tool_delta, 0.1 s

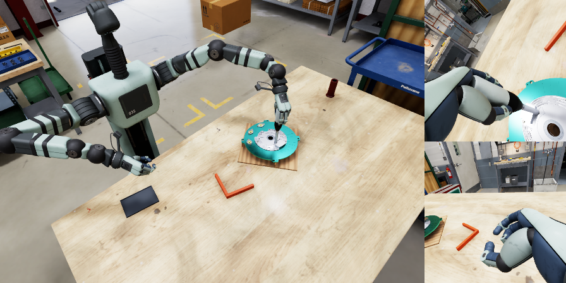R -277 760 630, 66 55 51, 61 1 -79, 8, tips 15 25 90, 15 54 91, 6 36 62, -9 34 55. L 237 776 856, -3 100 -5, -27 4 96, 27, tips 13 -19 104, 20 -59 105, 6 -59 105, -9 -36 47. Base. Camera 983, -5 72 69, 100 7 0

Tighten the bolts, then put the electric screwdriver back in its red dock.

R500500500500500500499t501500500i500500500m500500500r500500500 L500500499500500500485t503471489i498514496m498515493r500501500 B500500500
